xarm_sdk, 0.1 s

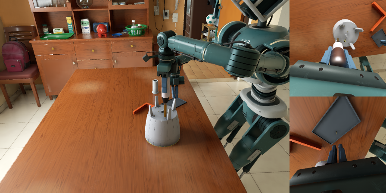R 385 -153 76, -3 30 -95, -99 -11 0, 7. L 486 174 302, -1 0 -100, -38 -93 0, 36. Base. Camera 595 1004 716, -2 -88 -48, -100 3 -3
right.set_servo_cartesian([384.6, -153.3, 76.5, -179.9, 17.5, -83.8])
right.set_gripper_position(57)
left.set_servo_cartesian([485.5, 174.4, 301.5, 179.8, 0.4, -22.1])
left.set_gripper_position(278)
base.move(0.0, 0.0, 0.0)

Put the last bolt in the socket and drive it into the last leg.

right.set_servo_cartesian([383.0, -158.4, 56.4, -180.0, 19.1, -89.8])
right.set_gripper_position(67)
left.set_servo_cartesian([485.6, 174.4, 300.6, 179.8, 0.3, -22.1])
left.set_gripper_position(3)
